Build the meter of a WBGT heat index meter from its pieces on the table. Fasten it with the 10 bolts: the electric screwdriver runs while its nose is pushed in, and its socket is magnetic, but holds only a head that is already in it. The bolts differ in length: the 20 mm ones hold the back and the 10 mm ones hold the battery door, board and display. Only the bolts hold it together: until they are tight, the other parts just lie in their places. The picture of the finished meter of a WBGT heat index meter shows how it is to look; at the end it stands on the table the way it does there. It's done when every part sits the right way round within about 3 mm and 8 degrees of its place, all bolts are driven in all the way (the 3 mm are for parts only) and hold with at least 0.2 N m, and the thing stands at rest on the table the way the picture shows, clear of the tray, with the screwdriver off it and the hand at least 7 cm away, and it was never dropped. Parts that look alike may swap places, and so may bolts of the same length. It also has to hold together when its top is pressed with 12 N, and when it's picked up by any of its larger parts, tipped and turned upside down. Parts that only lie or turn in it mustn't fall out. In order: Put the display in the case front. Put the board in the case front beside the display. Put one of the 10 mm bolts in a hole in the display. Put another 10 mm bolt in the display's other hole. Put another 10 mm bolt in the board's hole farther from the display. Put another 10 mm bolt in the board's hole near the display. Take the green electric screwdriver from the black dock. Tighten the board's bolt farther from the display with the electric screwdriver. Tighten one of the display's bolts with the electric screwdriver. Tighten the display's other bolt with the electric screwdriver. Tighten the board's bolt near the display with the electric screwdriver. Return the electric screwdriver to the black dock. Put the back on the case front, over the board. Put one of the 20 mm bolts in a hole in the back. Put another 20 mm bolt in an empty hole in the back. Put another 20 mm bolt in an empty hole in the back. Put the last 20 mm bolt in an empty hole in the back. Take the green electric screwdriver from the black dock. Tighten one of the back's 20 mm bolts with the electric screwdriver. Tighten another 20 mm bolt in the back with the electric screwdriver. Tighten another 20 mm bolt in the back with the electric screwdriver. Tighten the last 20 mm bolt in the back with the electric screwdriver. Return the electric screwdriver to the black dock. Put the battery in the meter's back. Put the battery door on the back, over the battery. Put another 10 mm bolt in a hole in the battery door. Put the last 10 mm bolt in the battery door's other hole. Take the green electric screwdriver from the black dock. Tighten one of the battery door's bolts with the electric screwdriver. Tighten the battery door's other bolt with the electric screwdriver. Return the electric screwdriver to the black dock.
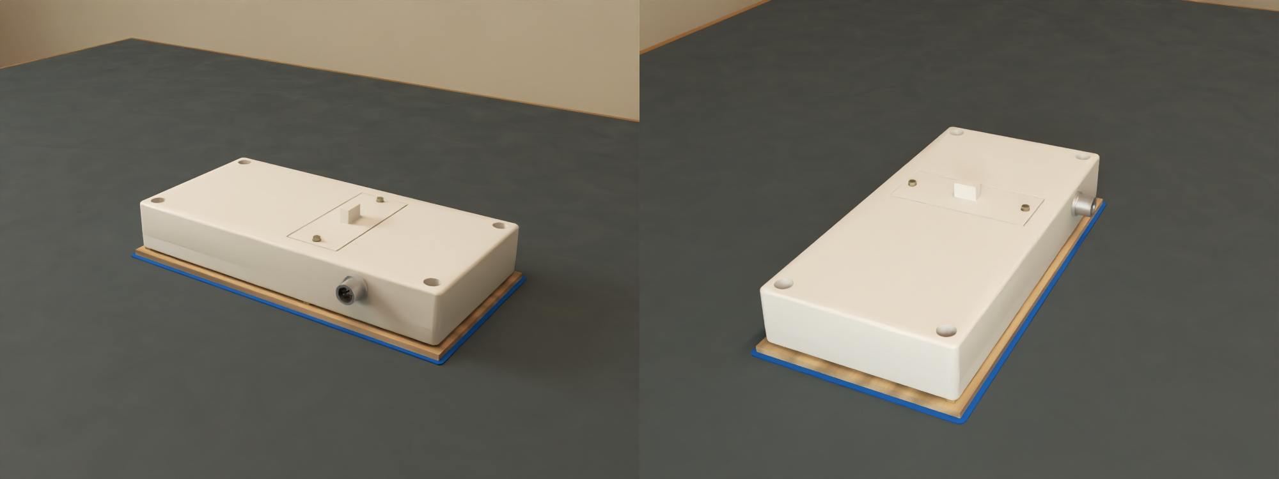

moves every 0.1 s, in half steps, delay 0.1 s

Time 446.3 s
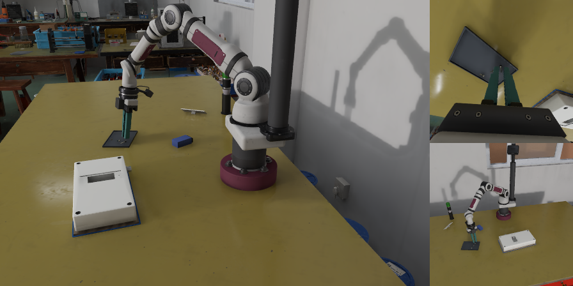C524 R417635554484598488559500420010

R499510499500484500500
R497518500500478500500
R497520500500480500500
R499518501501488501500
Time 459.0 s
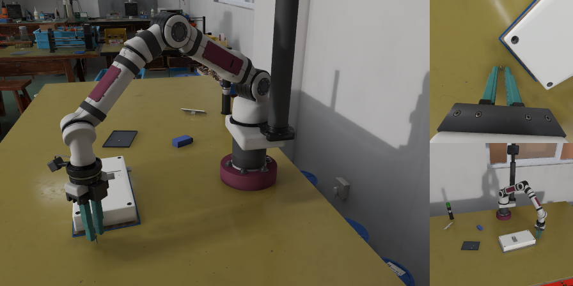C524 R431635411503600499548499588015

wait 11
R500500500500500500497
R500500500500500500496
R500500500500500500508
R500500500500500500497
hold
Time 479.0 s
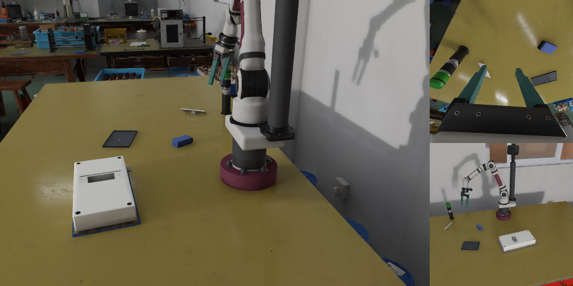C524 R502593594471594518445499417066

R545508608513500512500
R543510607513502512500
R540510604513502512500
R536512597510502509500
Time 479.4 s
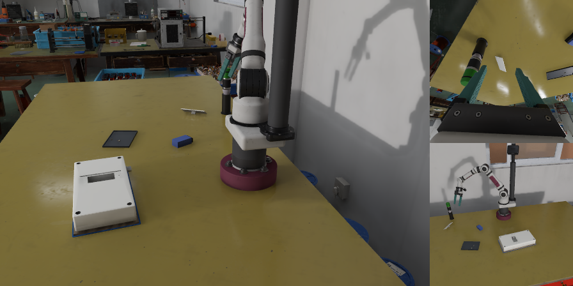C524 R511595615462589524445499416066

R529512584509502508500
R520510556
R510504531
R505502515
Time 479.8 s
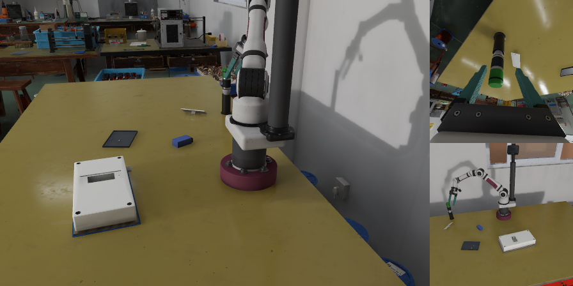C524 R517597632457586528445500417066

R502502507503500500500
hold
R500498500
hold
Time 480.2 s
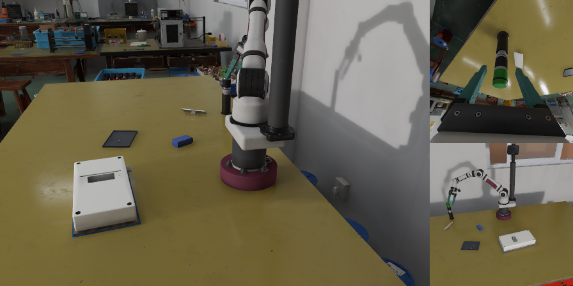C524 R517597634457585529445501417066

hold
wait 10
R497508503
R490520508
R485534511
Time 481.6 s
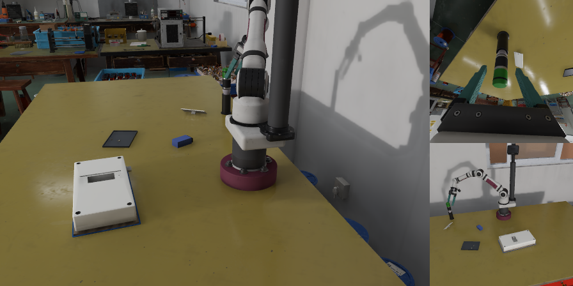C524 R517598634457585530445501417066

R479544514
R478548515
R479548514
R484538512
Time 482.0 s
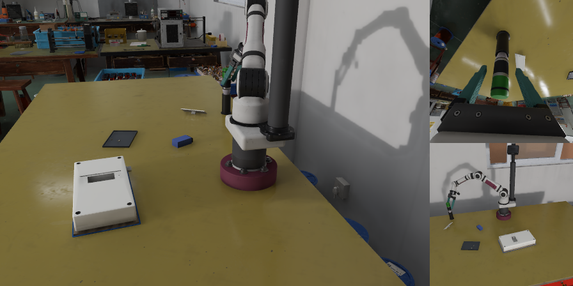C524 R513606637457585529445501417066

R488526510
R493514505
hold
hold
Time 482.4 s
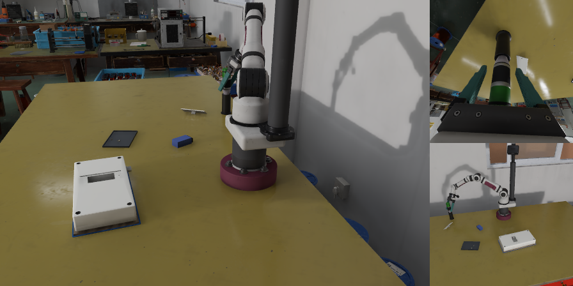C524 R510612638457585530445501417066

hold
R500500500500500500460
R500500500500500500460
R500500500500500500460
hold
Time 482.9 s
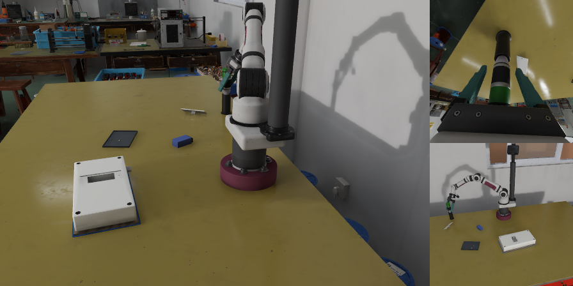C524 R510612638457585530445501417065

R500500500500500500460
R500500500500500500463
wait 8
R500498500
R500494500
R500484500
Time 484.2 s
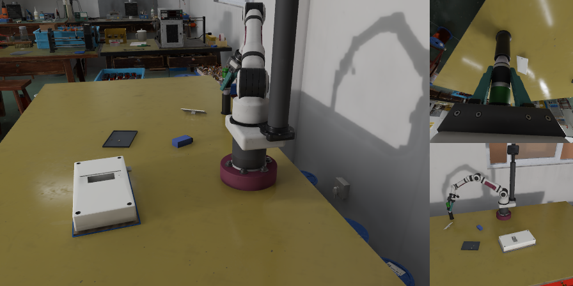C524 R510612638457585530445501417037

R500458500
R501434501
R501416501
R501408501
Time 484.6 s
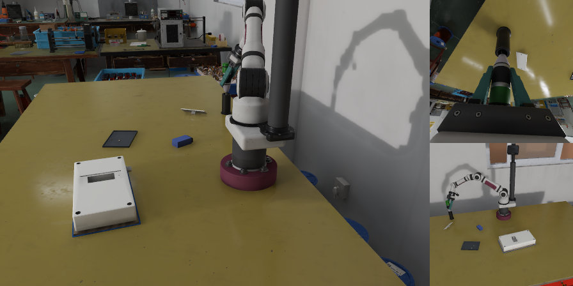C524 R510605638457585530445501417037

R501412501
R500422500
R490446491499496501500
R478472474500492500500
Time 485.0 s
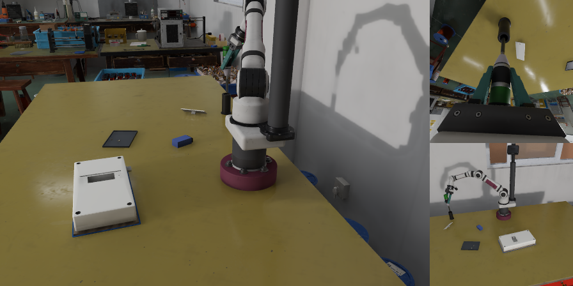C524 R511588638457585530445501417037

R461492451500486500500
R447500430500480500500
R435506417499474501500
R429508408499472501500
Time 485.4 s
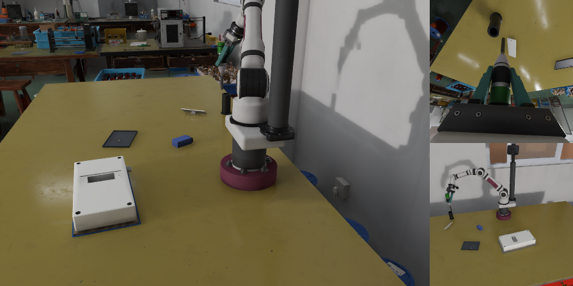C524 R503585629455585526452502412036

R428506404497472500500
R430502404497474500500
R432502408497474500500
R432504411499474501500
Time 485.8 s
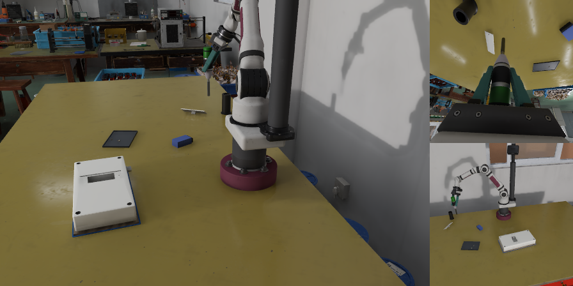C524 R488586610451585518469502405036

R431504410499472501500
R429504408497472500500
R431504407497472500500
R431504407499474501500
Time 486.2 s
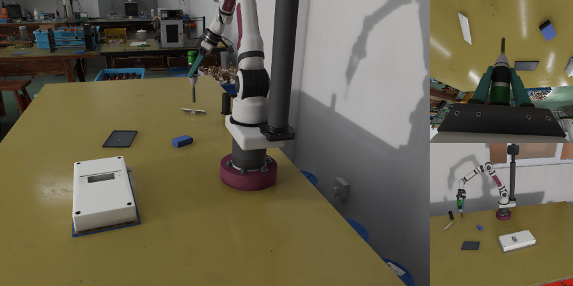C524 R473587592449585508487502401036

R431504410500474500500
R432506411499474501500
R432506411499472501500
R433504410499472501500
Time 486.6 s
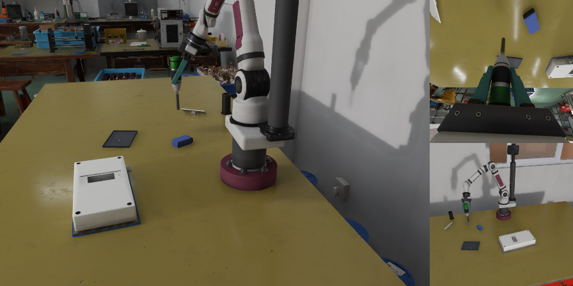C524 R459589573448586499506502400036

R433504410497474500500
R433502410497474500500
R433502410499474501500
R433504410499474501500
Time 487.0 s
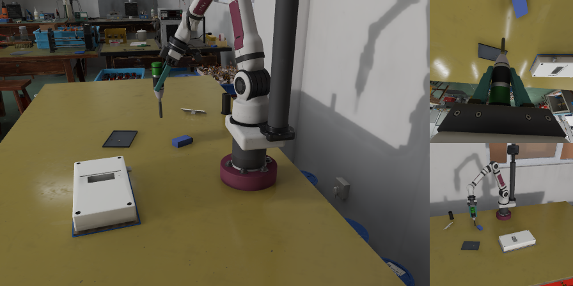C524 R445590554450586489524501403036

R433504410499474501500
R433504410499472501500
R435502411499472501500
R436502412499474501500
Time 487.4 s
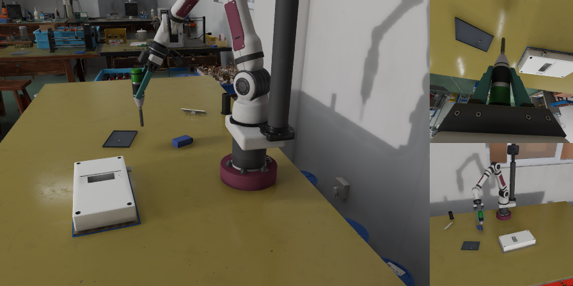C524 R431592535453586480542501409036

R435502411497474503500
R435506408497474503500
R433506407499474501500
R432504408499474501500
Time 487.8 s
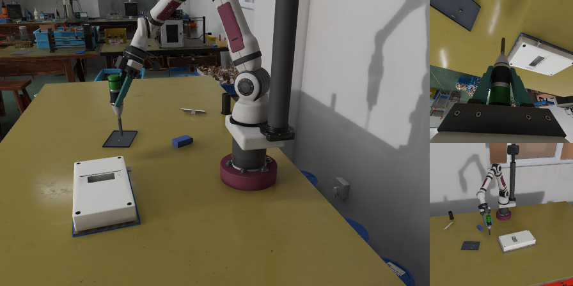C524 R417593516458586471558501419036

R433502410499474501500
R435502411499474501500
R438502419499476501500
R443502429497480503500
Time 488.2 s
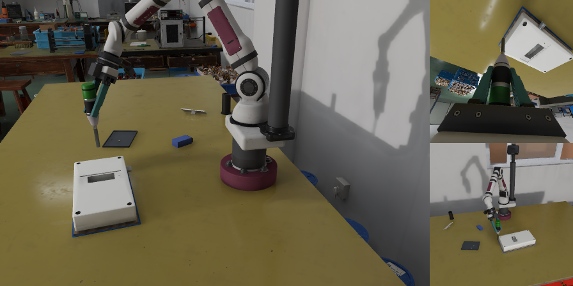C524 R404594497464586464572501431036

R459502450497486503500
R477500471499492501500
R488500489
hold
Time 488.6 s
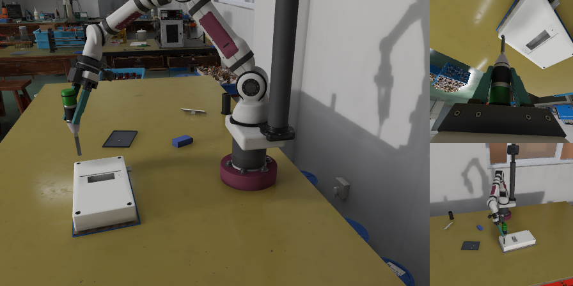C524 R395595486468586459579501439036

hold
hold
hold
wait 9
R500502500
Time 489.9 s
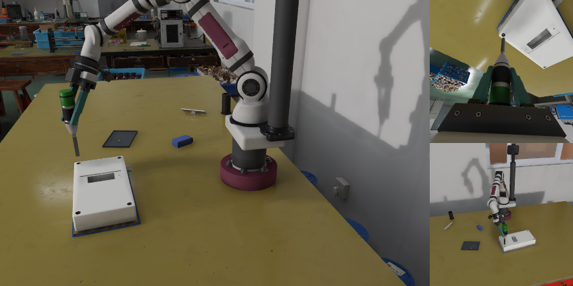C524 R394595485468586459579501439036

R500506500
R500510500
R500510500499500501500
R500510500
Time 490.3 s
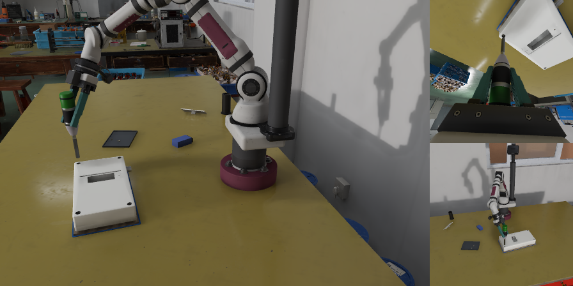C524 R394597485468586459579501439036

R501510501
R500508500
R501508499
R501510499
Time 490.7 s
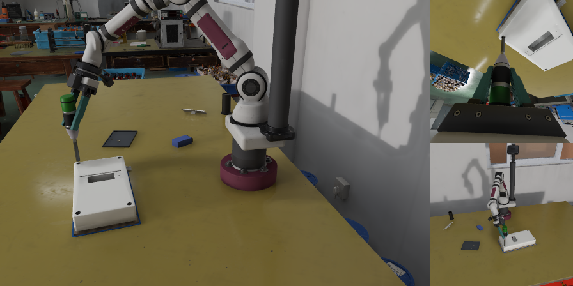C524 R394599485467585459579501439036

R501510499
R501506499
R500502500
R501500501
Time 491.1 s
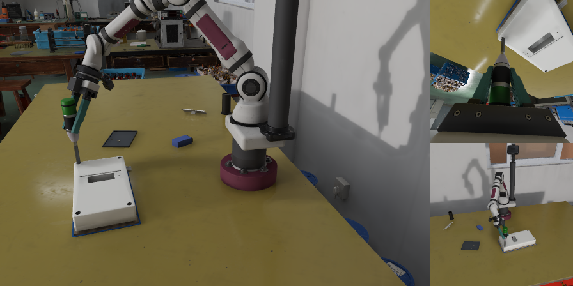C524 R395601485467585459579501439036

R502500504
R502500504
R499500504
R497500503
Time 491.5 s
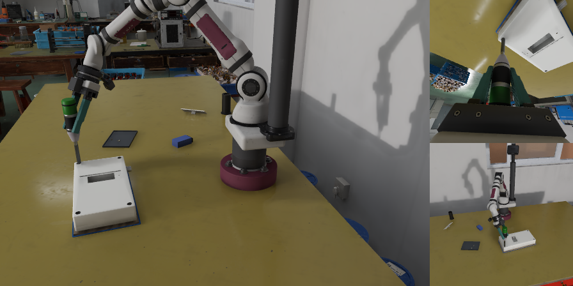C524 R395601485467585459579501439036

R497500500
R497500497
R498500496
R501500496
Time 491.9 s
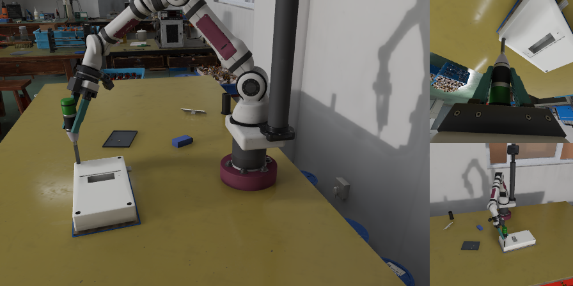C524 R394601485468585459579501439036

R501502496
R503502497
R503498500
R504496501
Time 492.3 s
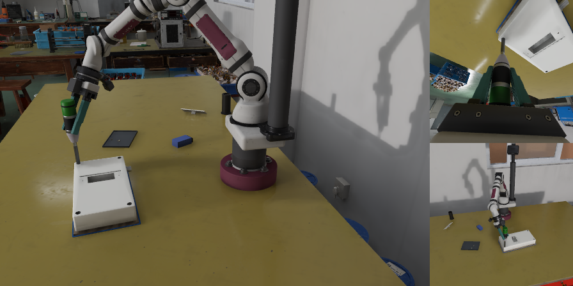C524 R394602485467585459579502439036

R503498503
R502500504
R499500504
R497500503
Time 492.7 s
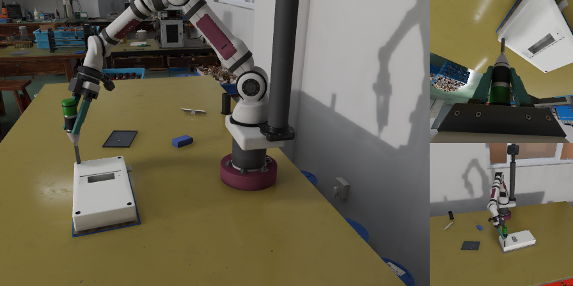C524 R395602485467585459579501439036

R497500500
R500504497
R500506497
R500506497
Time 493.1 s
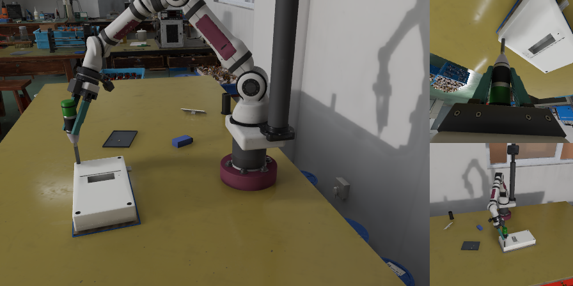C524 R394603485468585459579501439036

R500506500
R500508500
hold
hold
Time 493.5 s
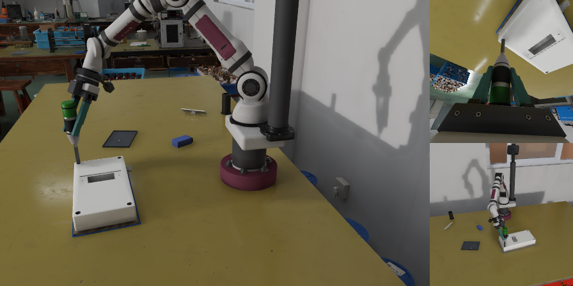C524 R394603485468585459579501439036

hold
hold
hold
R500504500
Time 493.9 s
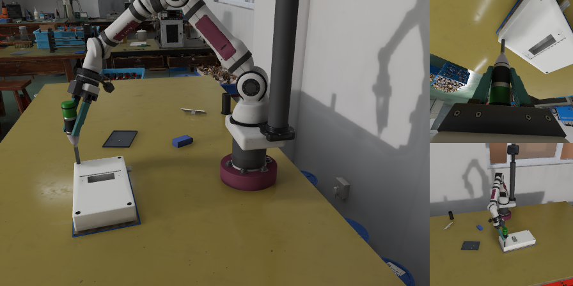C524 R394603485467585459579501439036

hold
R500508500
hold
R500508500
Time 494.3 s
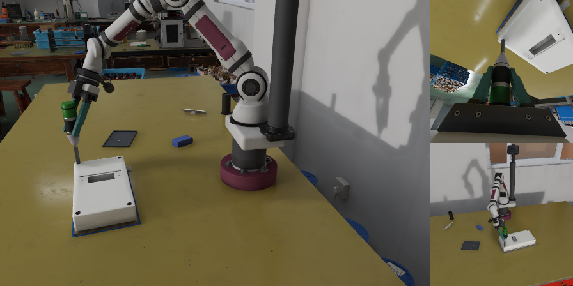C524 R394604485467585459579501439036

hold
hold
hold
hold
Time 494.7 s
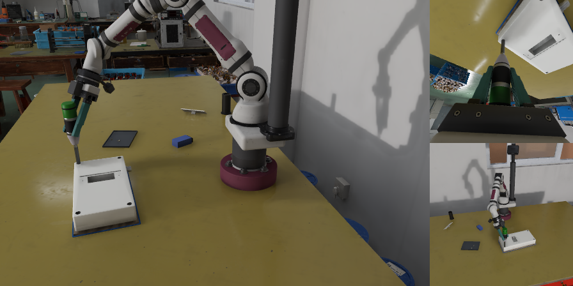C524 R394604485468585459579501439036

hold
hold
hold
hold
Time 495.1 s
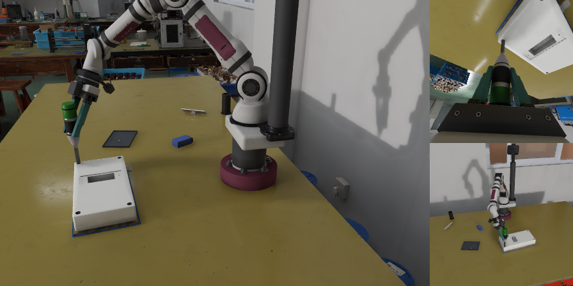C524 R394604485468585459579501439036

R500506500
hold
hold
hold
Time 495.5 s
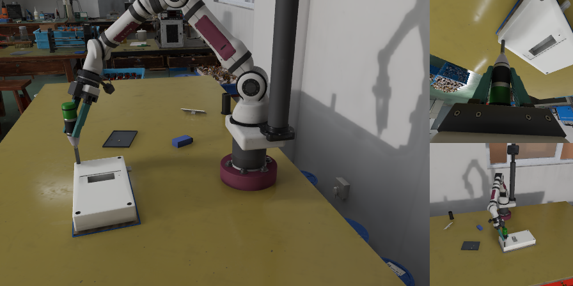C524 R394604485468585459579501439036

hold
hold
hold
R501506499
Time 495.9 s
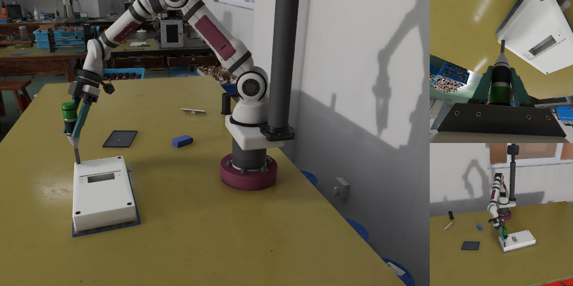C524 R394604485468585459579501439036

hold
hold
R500504500
hold
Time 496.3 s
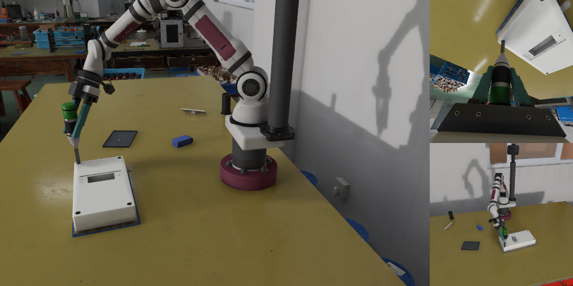C524 R394604485467585459579501439036

R501506501
hold
R500504500500500500500
hold
